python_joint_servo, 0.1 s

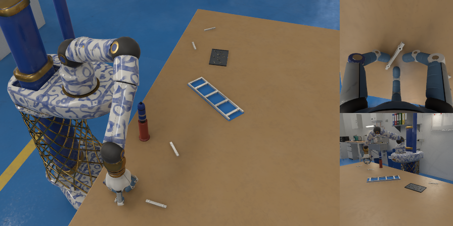R joints 14 62 -45 97 58 47 -82, 402 -350 8, 0 0 -100, 100 -9 0, 30, tips 0 -23 133, 20 11 133, -20 12 132. Torso joints 529. Base. Camera 785 -878 1056, -24 67 -71, 94 33 -1
arm.servo_j([0.247, 1.084, -0.786, 1.691, 1.015, 0.828, -1.423])
arm.gripper.move(0.030)
arm.move_thumb(0.000, -0.023, 0.133)
arm.move_index(0.020, 0.011, 0.133)
arm.move_middle(-0.020, 0.012, 0.132)
torso.move(0.529)
base.move(0.000, 0.000, 0.000)

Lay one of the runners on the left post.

arm.servo_j([0.252, 1.090, -0.777, 1.689, 1.021, 0.818, -1.429])
arm.move_thumb(0.000, -0.023, 0.132)
arm.move_index(0.019, 0.011, 0.132)
